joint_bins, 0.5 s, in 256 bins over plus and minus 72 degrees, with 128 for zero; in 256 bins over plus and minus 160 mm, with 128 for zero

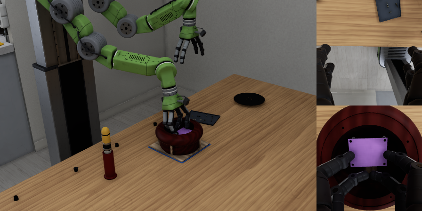R joints -29 46 -27 62 17 -81 144, 584 54 79, 24 1 -97, 1 -100 -1, 48, tips 18 -32 146, 18 32 146, -18 7 140, -18 -8 140. L joints 31 -24 58 85 75 -164 133, 375 375 257, 0 0 -100, 0 -100 0, 126, tips 18 74 147, 18 -74 147, -18 -74 147, -18 74 147. Torso joints 844. Base. Camera 1554 -1019 883, -64 64 -43, 72 69 -4

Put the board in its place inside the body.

129 131 129 123 128 130 126 67 128 128 128 128 128 128 128 128 128 128 128 128 128 128 128 128 128 128 128 255 128 128 128 128 128 128 128 128 128 128 128 128 128 128 128 128
